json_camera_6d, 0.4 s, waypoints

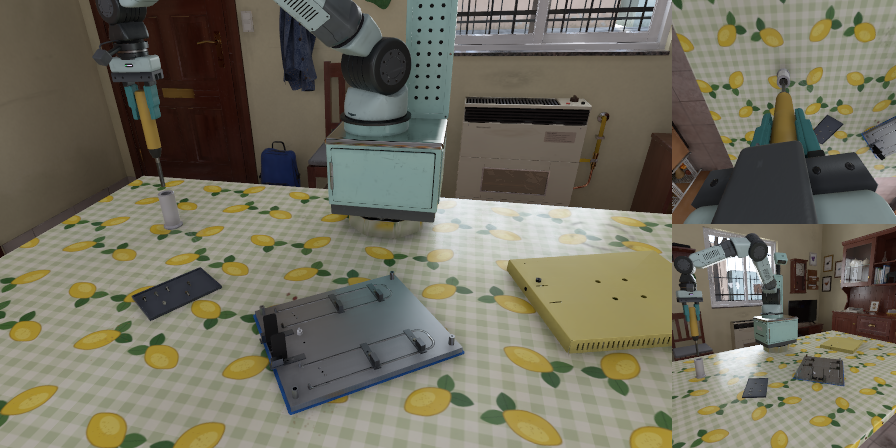R -436 -255 1011, 3 89 46, 99 3 -13, 31. Camera 1282, -4 -88 -46
{"arm": {"position": [-0.436, -0.255, 1.011], "rotation": [0.125, -0.461, 0.879, 0.992, 0.028, -0.126], "gripper": 0.031}}

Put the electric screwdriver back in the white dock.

{"arm": {"position": [-0.433, -0.213, 1.035], "rotation": [0.123, -0.463, 0.878, 0.992, 0.028, -0.124], "gripper": 0.000}}
